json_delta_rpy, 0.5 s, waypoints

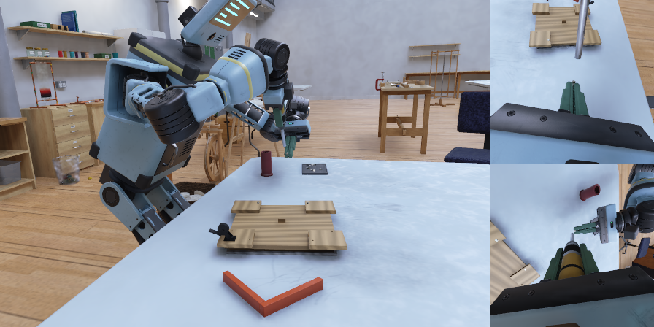R 468 -157 248, -2 54 -84, 1 84 54, 30. L 471 -55 121, -1 -75 -66, -99 10 -10, 2. Base. Camera 694 -1209 385, -30 92 -24, 95 30 -4

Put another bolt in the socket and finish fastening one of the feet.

{"right": {"position": {"x": -1.0, "y": 0.6, "z": 0.4}, "rotation": {"roll": -0.2, "pitch": 0.0, "yaw": 0.2}, "grip": 0.00}, "left": {"position": {"x": -0.8, "y": -10.7, "z": 10.0}, "rotation": {"roll": -0.8, "pitch": 5.5, "yaw": 5.3}, "grip": 0.00}, "base": {"forward": -0.1, "left": -0.9, "turn_left": 0.0}}
